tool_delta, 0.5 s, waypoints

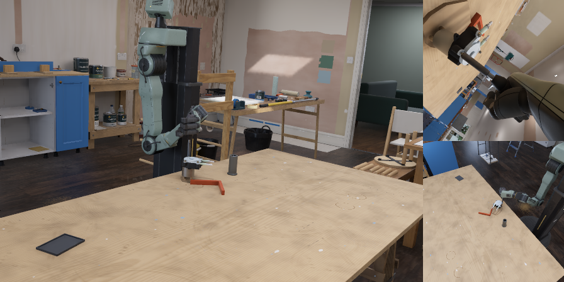R -129 393 1925, -76 4 -65, 65 3 -76, 0, tips 44 75 124, 27 47 79, 7 46 79, -13 43 72. Base. Camera 615, 1 22 98, 100 -7 0

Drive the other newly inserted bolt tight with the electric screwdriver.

R509500502499501499500t499502498i501509491m500510495r499509493 B500500500
